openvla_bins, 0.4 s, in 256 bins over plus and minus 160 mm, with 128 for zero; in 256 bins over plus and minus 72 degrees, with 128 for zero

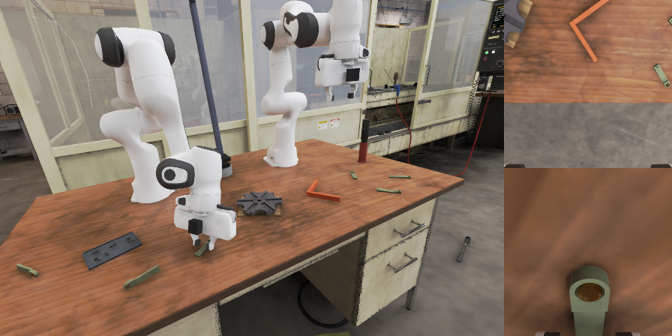R -144 224 713, -6 99 10, 90 10 -42, 34. L 294 -238 789, 6 93 35, 88 -22 42, 80. Camera 473, -6 -93 -35

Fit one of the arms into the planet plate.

128 131 129 128 128 128 108 128 128 128 128 128 128 255
